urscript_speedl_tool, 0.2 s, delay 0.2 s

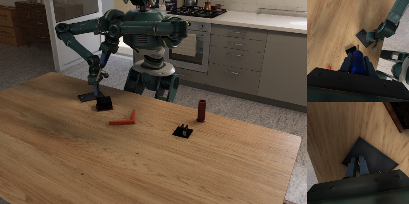R -352 776 1674, 0 100 0, -26 0 -96, 11. L -260 504 1500, -39 88 26, 43 -8 90, 35. Base. Camera 1551, 0 45 89, 100 0 0

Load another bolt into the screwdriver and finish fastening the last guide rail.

speedl(in_tool([-0.059, 0.001, -0.030, 0.00, 0.00, 0.00]), a=5) # right
rq_move(229) # right
speedl(in_tool([0.000, 0.000, 0.000, 0.00, 0.00, 0.00]), a=5) # left
rq_move(255) # left
set_base([0.000, 0.000, 0.00])
